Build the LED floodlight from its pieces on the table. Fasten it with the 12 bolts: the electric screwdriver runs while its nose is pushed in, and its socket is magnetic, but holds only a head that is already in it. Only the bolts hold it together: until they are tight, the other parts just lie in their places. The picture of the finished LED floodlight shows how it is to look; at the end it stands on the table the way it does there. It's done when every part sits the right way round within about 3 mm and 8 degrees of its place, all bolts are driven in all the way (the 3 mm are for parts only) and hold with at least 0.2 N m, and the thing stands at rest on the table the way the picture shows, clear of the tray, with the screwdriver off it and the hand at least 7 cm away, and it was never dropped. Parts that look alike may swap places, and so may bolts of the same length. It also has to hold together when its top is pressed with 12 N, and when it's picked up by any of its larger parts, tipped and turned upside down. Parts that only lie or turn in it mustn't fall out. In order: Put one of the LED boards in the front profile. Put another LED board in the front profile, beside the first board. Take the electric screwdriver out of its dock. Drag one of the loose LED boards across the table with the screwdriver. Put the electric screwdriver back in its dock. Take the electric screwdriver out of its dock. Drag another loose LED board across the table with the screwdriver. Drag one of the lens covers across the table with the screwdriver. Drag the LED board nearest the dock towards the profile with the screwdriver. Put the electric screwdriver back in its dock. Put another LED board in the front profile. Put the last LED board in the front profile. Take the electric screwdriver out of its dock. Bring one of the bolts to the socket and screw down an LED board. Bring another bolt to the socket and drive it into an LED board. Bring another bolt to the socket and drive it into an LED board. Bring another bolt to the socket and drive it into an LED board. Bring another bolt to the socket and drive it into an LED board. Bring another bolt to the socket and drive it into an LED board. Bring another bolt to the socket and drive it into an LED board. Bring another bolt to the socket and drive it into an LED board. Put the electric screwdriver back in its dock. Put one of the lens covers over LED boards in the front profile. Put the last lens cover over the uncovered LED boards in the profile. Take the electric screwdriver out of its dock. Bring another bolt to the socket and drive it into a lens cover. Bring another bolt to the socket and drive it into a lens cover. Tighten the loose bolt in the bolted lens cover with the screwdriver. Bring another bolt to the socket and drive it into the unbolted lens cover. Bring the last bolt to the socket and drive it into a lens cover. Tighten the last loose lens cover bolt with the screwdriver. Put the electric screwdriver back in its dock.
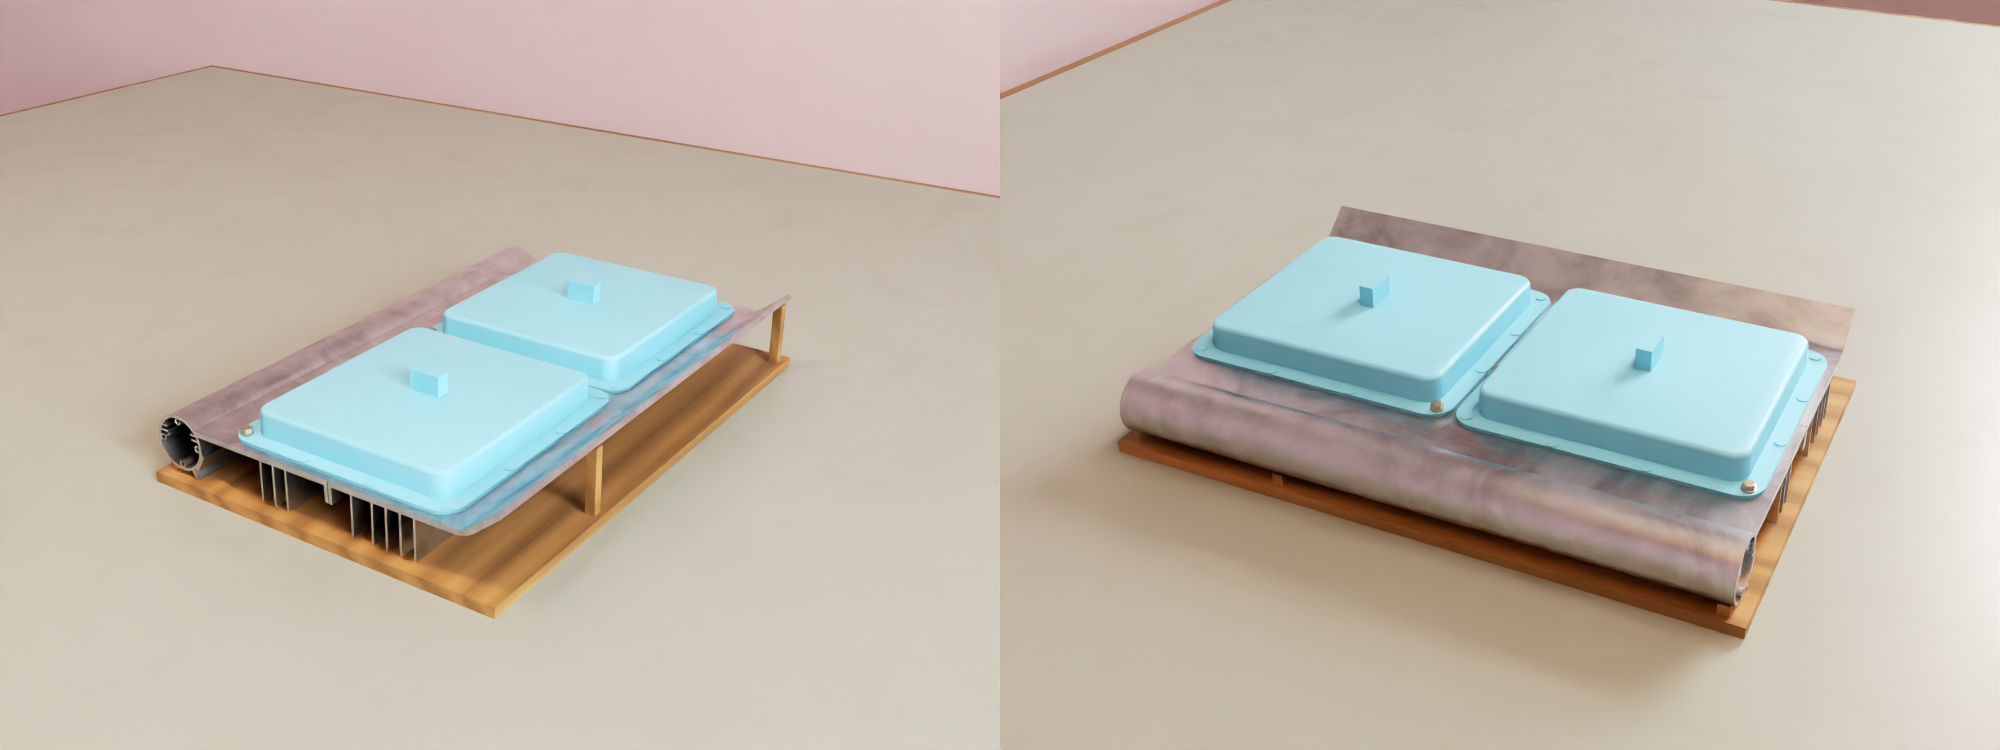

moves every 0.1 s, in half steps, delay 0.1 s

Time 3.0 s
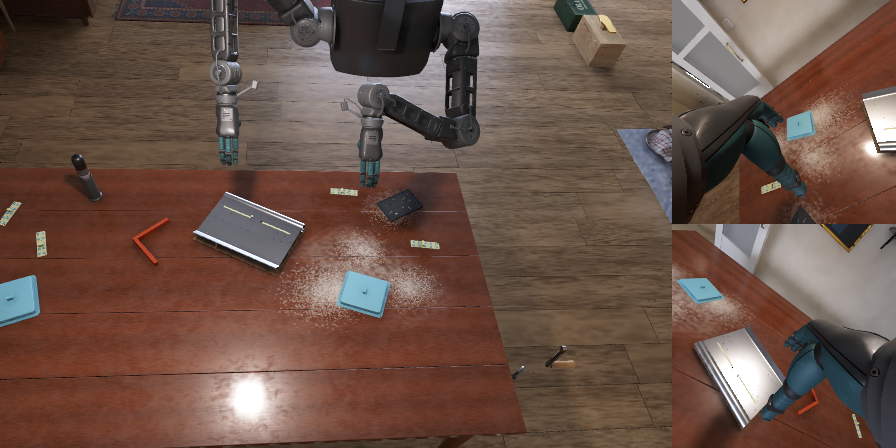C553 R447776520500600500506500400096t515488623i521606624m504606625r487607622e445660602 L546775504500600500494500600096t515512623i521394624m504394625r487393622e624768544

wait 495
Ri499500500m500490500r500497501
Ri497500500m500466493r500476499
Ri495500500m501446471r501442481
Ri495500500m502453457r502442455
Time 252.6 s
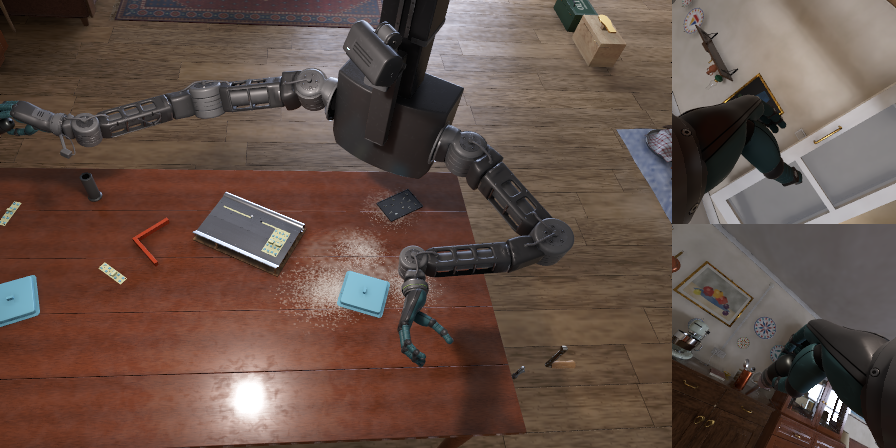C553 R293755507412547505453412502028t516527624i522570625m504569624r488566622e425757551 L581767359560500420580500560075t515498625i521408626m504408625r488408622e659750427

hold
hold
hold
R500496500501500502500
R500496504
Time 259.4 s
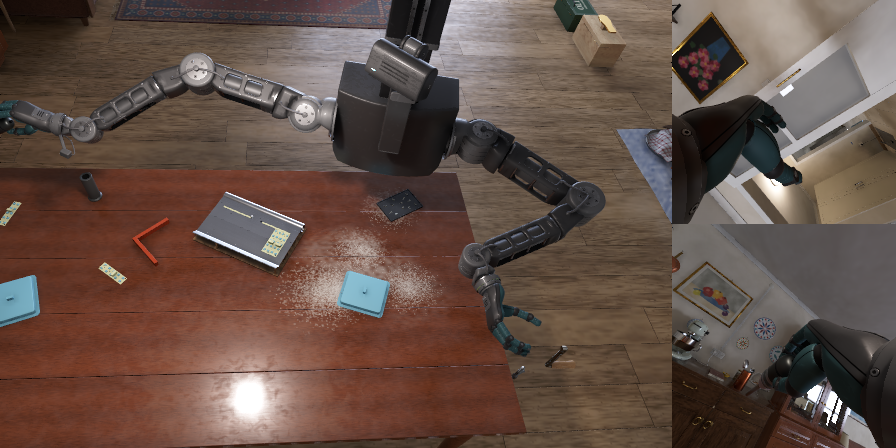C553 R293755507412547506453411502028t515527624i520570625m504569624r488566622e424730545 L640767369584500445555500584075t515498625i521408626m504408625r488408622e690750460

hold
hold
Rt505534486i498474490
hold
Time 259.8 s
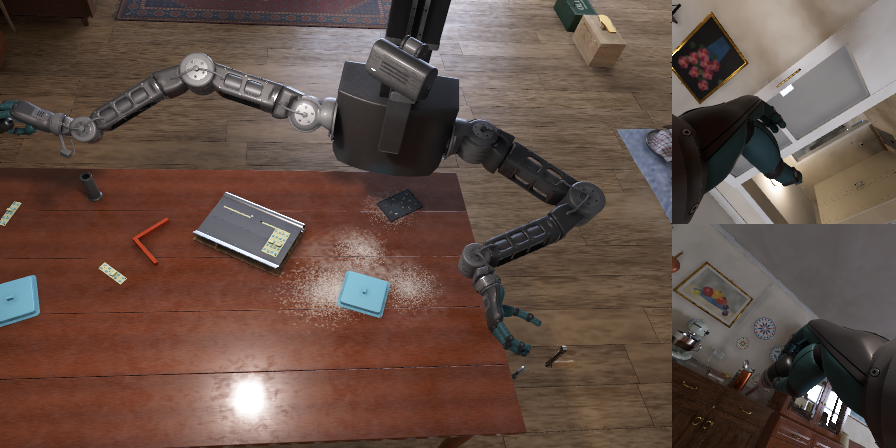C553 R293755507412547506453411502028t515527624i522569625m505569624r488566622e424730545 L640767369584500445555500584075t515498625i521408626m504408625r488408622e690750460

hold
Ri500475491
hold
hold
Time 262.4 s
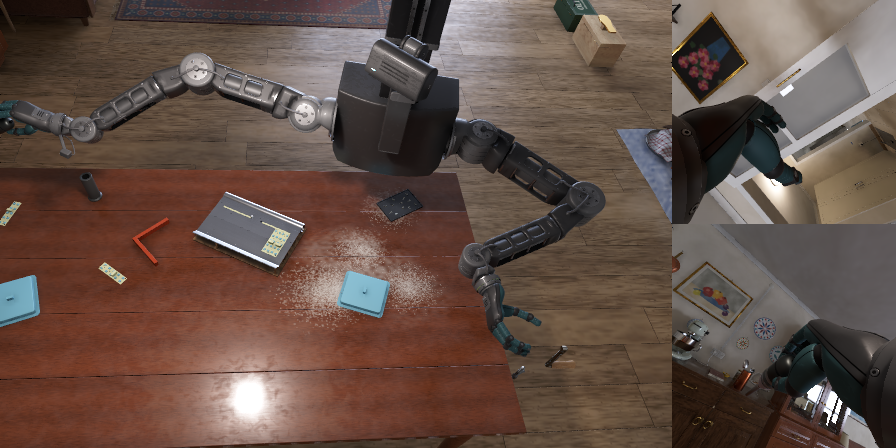C553 R293755507412547506453411502028t516527624i521569625m504569624r488566622e424730545 L640767369584500445555500584075t515498625i521408626m504408625r488408622e690750460

R500524500e500526500 L498524501e500526500
R500532500e500536500 L498532501e500536500
R498536501e500542500 L500540500e500542500
R500546500e500552500 L499550498e500550500
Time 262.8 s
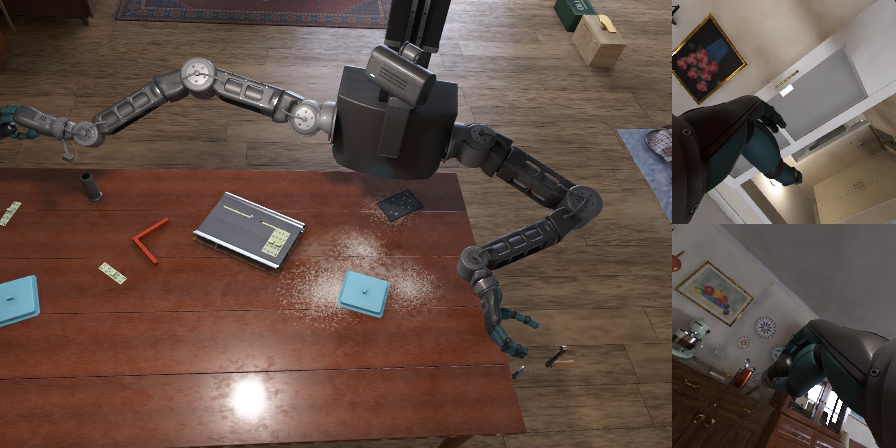C553 R293761507412547506453411502028t516527624i521569625m504569624r488566622e424737545 L640773369584500445555500584075t515498625i521408626m504408625r488408622e690758460

R500554500e500558500 L500556500e500558500
R500562500e500564500 L498562501e500564500
R500566500e502570499 L498568501e500568500
R500568500t504534486e502574499 L499572498e502572499
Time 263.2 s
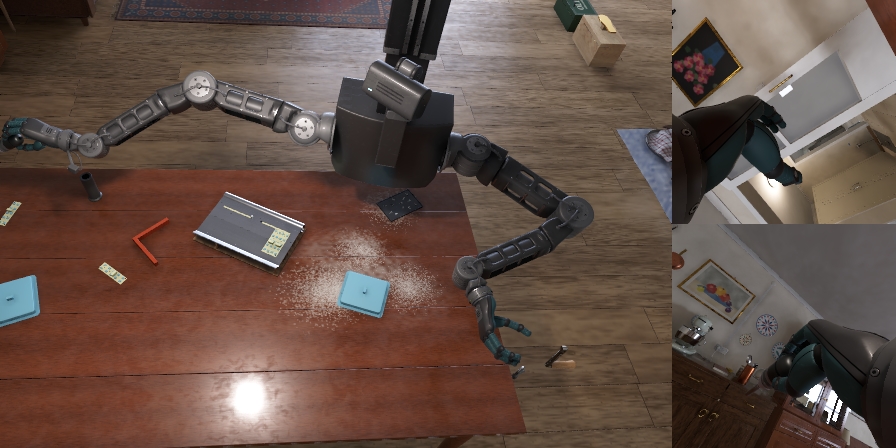C553 R293772507412547506453412502028t516527624i521569625m504569624r488566622e423747545 L640784369584500445555500584075t515498625i521408626m504408625r488408622e690767460

R500572500e503576496 L500576500e501576497
R500574500e503578494 L500576500e503576496
R498572501e505578493 L500574500e504576495
R500570500e505576493 L498572501e505576493
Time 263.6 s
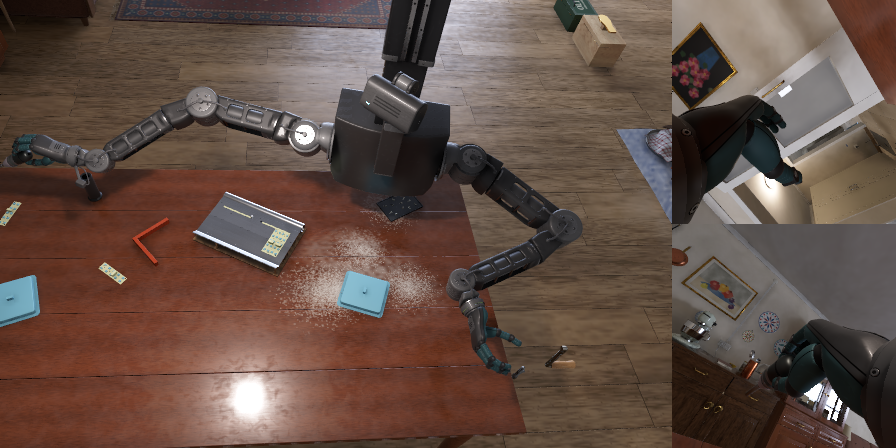C553 R293788507412546506454411502028t516527624i521569625m504569624r488566622e423762546 L640800369584500445555500584075t515498625i521408626m504408625r488408622e689783461

R502566499e508572493 L498568501e507572492
R500562500e508568493 L500564500e508568489
R500556500e507562492 L500558500e509564488
R500548500e507554492 L499552498e510558485
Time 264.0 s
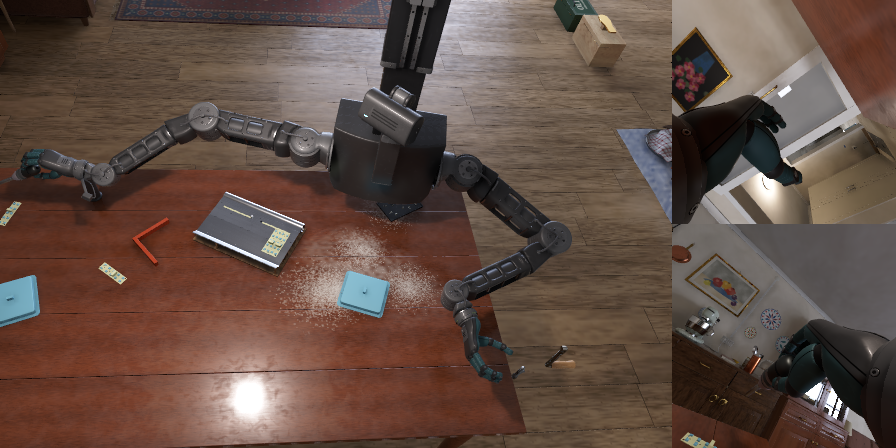C553 R293803507412546506454411502028t516527624i521569625m504569624r488566622e423777546 L640815369584500445555500584075t515498625i521408626m504408625r488408622e689798461

R500540500e507546492 L499542498e510548485
R500532500e507538492 L498534501e510540485
R501522502e507528492 L498524501e511530487
R501512502e507518492 L500516500e509520488
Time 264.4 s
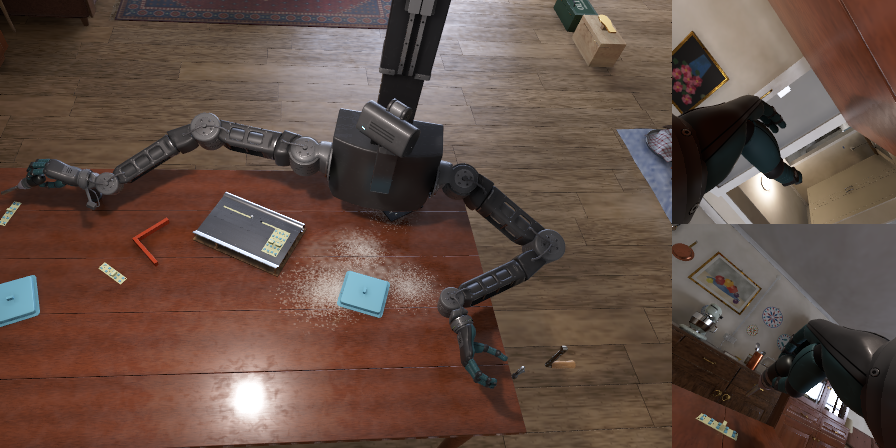C553 R293813507412546506454411502028t516527624i521569625m504569624r488566622e423788546 L639825369584500445555500584075t515498625i521408626m504408625r488408622e689809461

Re507510492 Le508510489
Re507506492 Le507502492
Re507502492
Le503504494
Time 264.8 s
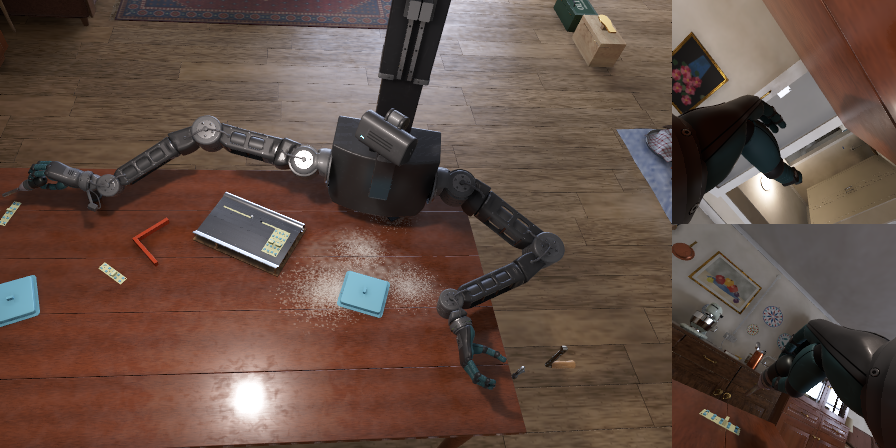C553 R293814507412546506454411502028t516527624i521569625m504569624r488566622e423789545 L640827369584500445555500584075t515498625i521408626m504408625r488408622e690811460

Re504502495
Le501494497
R497498499
hold
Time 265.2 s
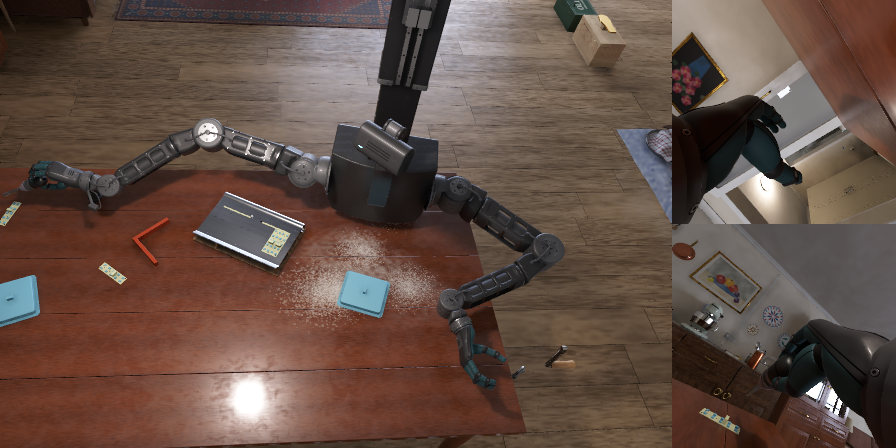C553 R293814507412547505453411502028t516527624i521569625m504569624r488566622e424789545 L640826369584500445555500584075t515498625i521408626m504408625r488408622e690810460

hold
hold
hold
hold
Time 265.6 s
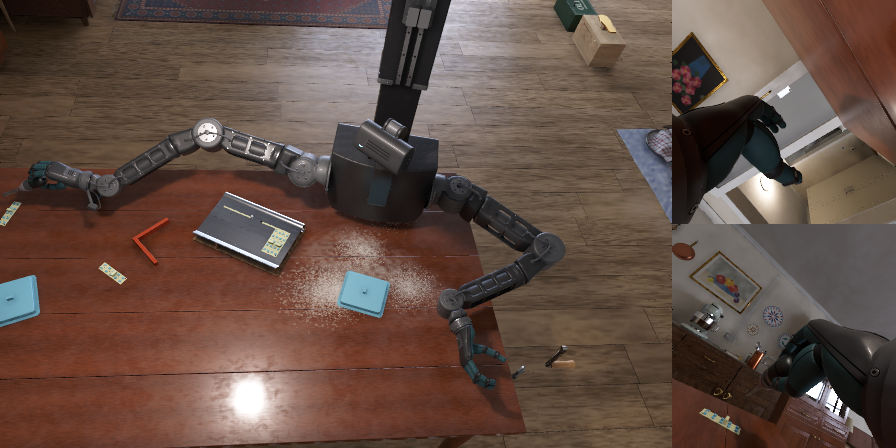C553 R293814507412547506453412502028t516527624i521569625m504569624r488566622e424789545 L640826369584500445555500584075t515498625i521408626m504408625r488408622e690810460

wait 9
R500498500
hold
hold
hold
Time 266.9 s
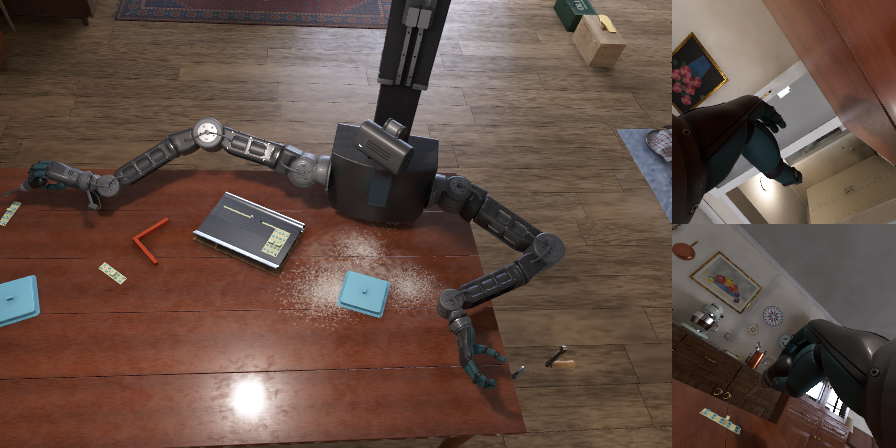C553 R293814507412547506453412502028t516527624i521569625m504569624r488566622e424789545 L640827369584500445555500584075t515498625i521408626m504408625r488408622e690810460

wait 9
R497500499
R488508499
R478518498
R467530498499500503500
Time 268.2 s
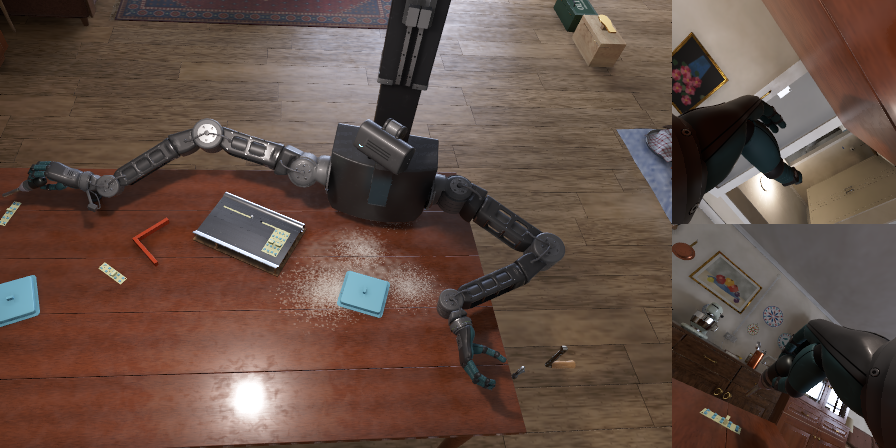C553 R291816507412547506453412502028t516527624i521569625m504569624r488566622e423792542 L640827369584500445555500584075t515498625i521408626m504408625r488408622e690810460

R460536497498500505500
R464534497
R474524498
R485512501
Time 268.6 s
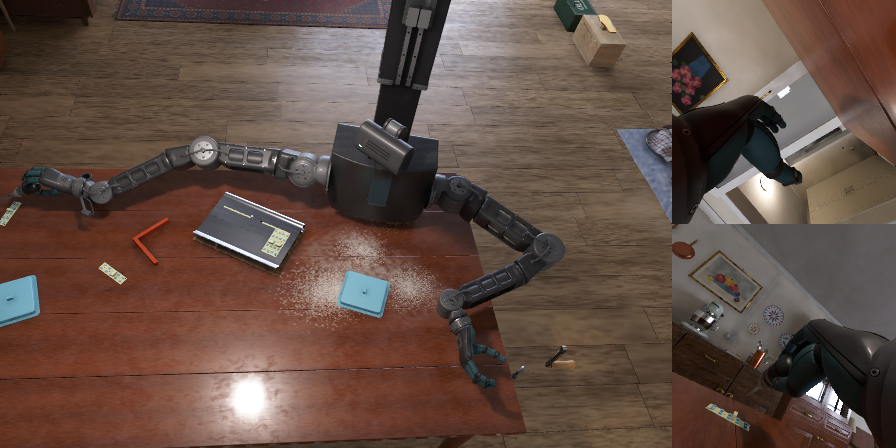C553 R284822506411545505455411502028t516527624i521569625m504569624r488566622e421802534 L640827369584500445555500584075t515498625i521408626m504408625r488408622e690810460

L498500501
hold
hold
hold
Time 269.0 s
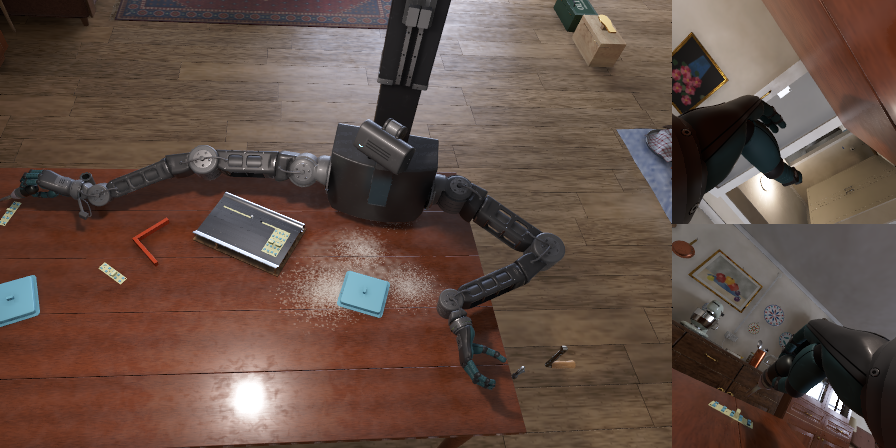C553 R282824506411545505455411502028t516527624i521569625m504569624r488566622e420807531 L640827369584500445555500584075t515498625i521408626m504408625r488408622e690810460

hold
hold
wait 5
Rm501491496
hold
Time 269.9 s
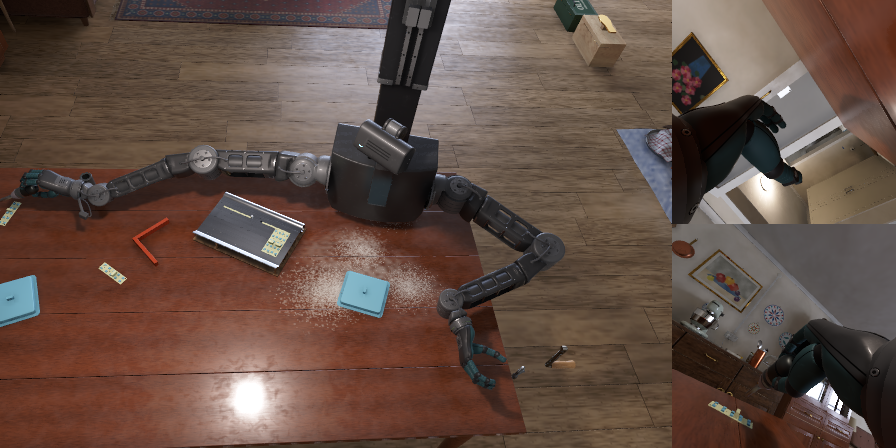C553 R282824506411545505455411502028t516527624i521569625m504569624r488566622e420807531 L640826369584500445555500584075t515498625i521408626m504408625r488408622e690810460

hold
hold
Rm500491497
hold
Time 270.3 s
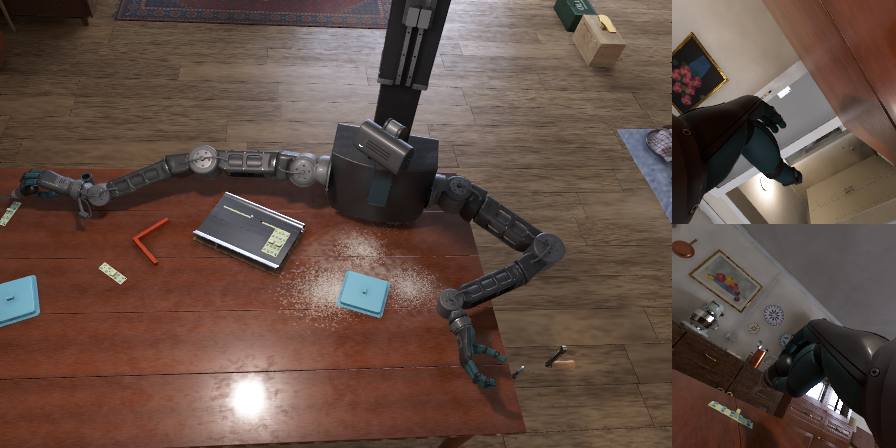C553 R282824506411545505455411502028t516527624i521569625m505569624r488566622e420807531 L640826369584500445555500584075t515498625i521408626m504408625r488408622e690810460

hold
hold
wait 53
R501510497501500502500
R503526496502500504500
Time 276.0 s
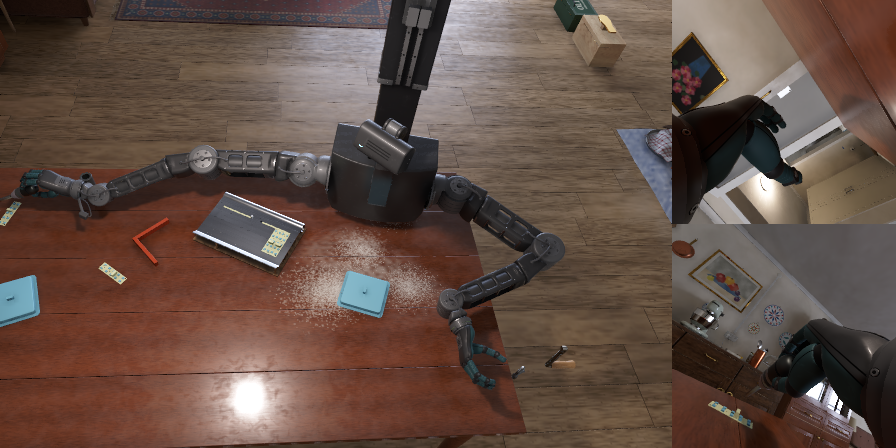C553 R282824506411545505455411502028t516527624i521569625m504569624r488566622e420807531 L640827369584500445555500584075t515498625i521408626m504408625r488408622e690810460

R503532496
R502528499
R505518497
R511508499
